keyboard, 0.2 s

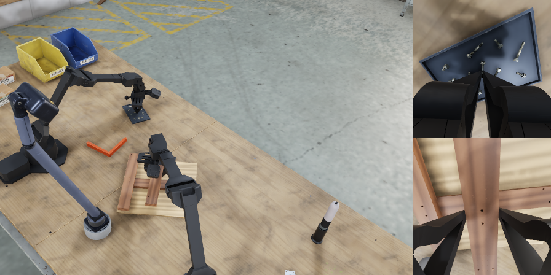R -80 1259 1080, 0 100 0, 100 0 -5, 43. L -219 1323 1550, 0 100 0, -5 0 100, 2. Camera 1339, 7 69 72, 99 -10 0

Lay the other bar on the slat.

R> d4 r13 s1 e7 x10 L> x2
